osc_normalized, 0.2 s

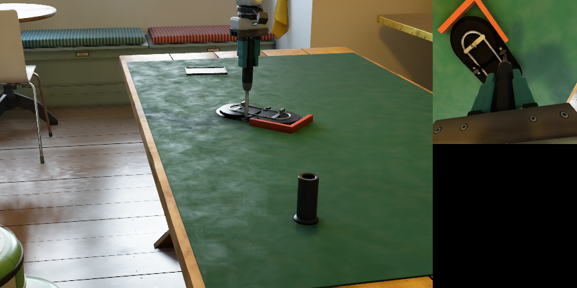R 761 136 169, -2 -3 -100, -94 -34 3, 28. Base. Camera 331 -1610 578, 18 92 -34, 98 -19 0

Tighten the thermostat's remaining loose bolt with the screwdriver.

[-0.013, -0.019, 0.000, 0.031, -0.022, 0.000, 1.00, 0.000, 0.000, 0.000]
